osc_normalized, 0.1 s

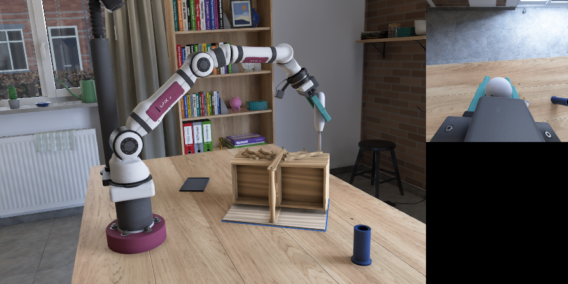R 637 46 294, 54 -10 -84, -17 -98 1, 33. Camera -18 -1036 523, 24 94 -23, 96 -26 -6

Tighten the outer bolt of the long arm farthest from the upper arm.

[-0.002, -0.003, -0.003, 0.000, 0.000, 0.000, 0.98]
